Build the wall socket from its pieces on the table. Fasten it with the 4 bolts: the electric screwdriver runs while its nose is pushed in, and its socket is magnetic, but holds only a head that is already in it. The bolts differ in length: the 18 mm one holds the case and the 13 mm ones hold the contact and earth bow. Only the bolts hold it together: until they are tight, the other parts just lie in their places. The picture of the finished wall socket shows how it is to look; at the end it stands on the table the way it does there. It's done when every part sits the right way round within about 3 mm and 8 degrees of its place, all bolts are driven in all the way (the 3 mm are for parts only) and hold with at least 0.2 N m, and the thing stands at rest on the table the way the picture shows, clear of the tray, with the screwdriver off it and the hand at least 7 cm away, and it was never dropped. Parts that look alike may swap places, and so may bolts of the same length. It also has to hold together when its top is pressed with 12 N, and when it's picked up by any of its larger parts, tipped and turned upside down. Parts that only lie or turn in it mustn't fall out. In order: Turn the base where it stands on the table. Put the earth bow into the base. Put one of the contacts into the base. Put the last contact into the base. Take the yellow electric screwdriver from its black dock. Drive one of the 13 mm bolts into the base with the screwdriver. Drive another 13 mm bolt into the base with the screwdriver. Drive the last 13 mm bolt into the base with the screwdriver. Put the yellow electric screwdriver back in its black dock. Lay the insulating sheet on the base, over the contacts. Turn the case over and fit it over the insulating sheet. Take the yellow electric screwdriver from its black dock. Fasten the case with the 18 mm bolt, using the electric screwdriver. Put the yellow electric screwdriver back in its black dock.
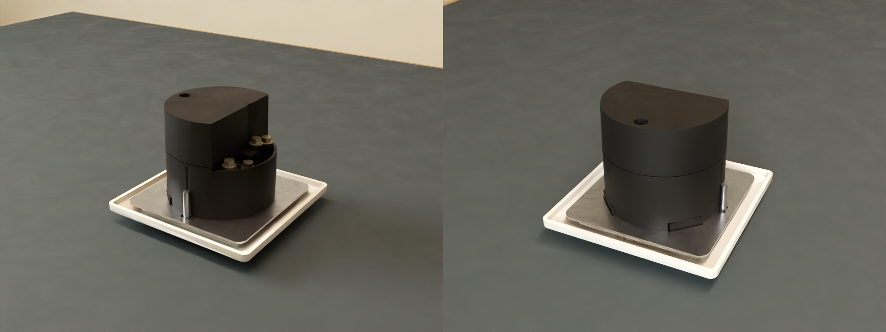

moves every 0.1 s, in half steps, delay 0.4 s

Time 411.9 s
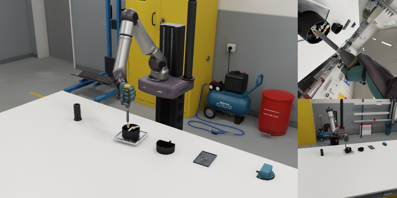C523 R470665637470507405594516471000t535562603i520535573m505534574r491528569l480528569e475576733

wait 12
Rt499511493
Rl497513477
hold
hold
hold
Rm499509476
hold
Rl498513477
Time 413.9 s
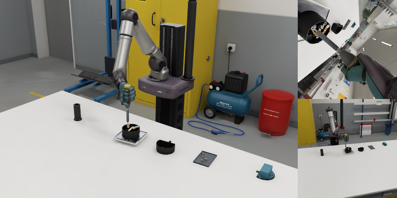C523 R470665637470507405594516471000t536562603i520535573m505534574r491528569l480527569e475576733

Ri500508478
hold
hold
Rt498511493m500509476
hold
hold
Ri501508479
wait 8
Rl497513477
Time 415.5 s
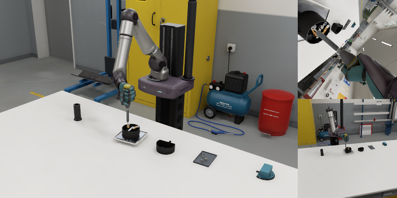C523 R470665637470507405594516471000t536563603i519535573m505534574r491528569l480528569e475576733

Rr498515483
Ri502507479
Rt498511494
hold
Rm500509476l498513477
Rr498514482
hold
hold
Rt497512492
hold
hold
Ri501508479
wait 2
R501500501t498511493
hold
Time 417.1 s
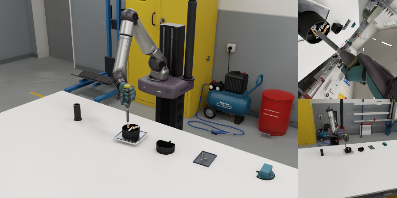C523 R470665637470507405594516471000t535563604i519535573m505534574r491528569l480528569e475576733

R501504501
R501504501
R501506501
R500504503
R500504503
R500498503
hold
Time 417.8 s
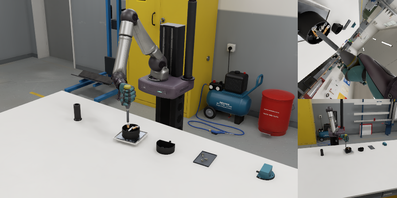C523 R471666636470507405594516471000t535562604i519535573m505534574r491528569l480528569e474577732

hold
Rt499511493
hold
hold
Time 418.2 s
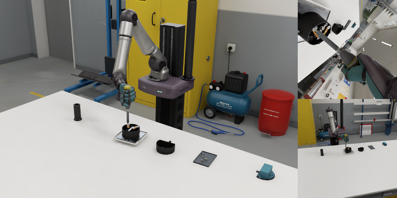C523 R471666636470507405594516471000t535563604i519535573m505534574r491528569l480528569e474577732

hold
R502498504
hold
R504496504t498511493
R504498504
R506498506
Rr499514481
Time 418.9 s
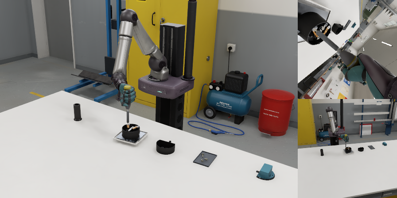C523 R471666636470507405594516471000t536563603i520534573m505534574r491528569l480528569e474577732

R504496504
hold
Rl497513477
R502498504
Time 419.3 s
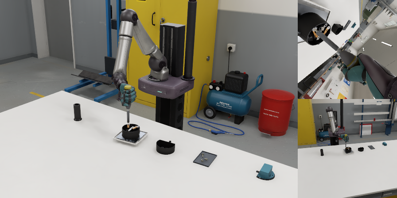C523 R471666637470507405594516471000t536563603i520535573m505534574r491528569l480528569e474577732

R500500503
Rr498514482
hold
hold
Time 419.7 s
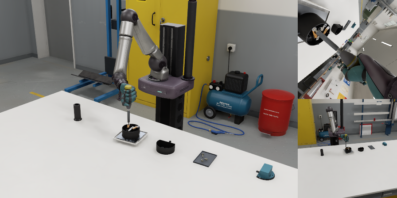C523 R472666637470507405594516471000t536563603i520534573m505534574r492528569l480527569e474577732

hold
hold
Re512496487
Rt497511493
